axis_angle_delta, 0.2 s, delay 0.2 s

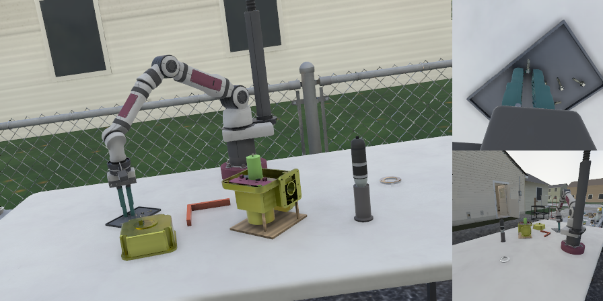R 282 -378 776, -11 -2 -99, -20 98 0, 10. Camera 1689 -28 1258, -97 -2 -23, 2 99 -14

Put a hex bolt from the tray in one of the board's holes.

position: 0.0 0.0 -0.1; rotation: -0.63 -0.74 0.24 0.1; gripper: 0.0
